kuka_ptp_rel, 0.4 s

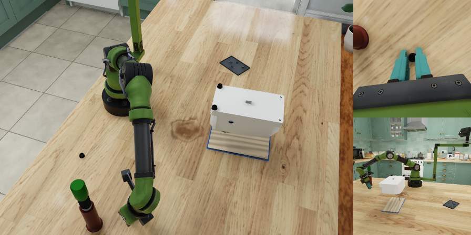R joints 48 59 -18 63 -22 92 -59, 240 -430 16, -30 17 -94, 50 87 0, 17. Camera 497 -789 904, -22 63 -74, 94 34 0

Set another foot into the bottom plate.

PTP_REL {A1 -0.06, A2 -0.77, A3 -0.17, A4 -0.21, A5 -0.59, A6 1.26, A7 -0.63}
GRIP(11.1)
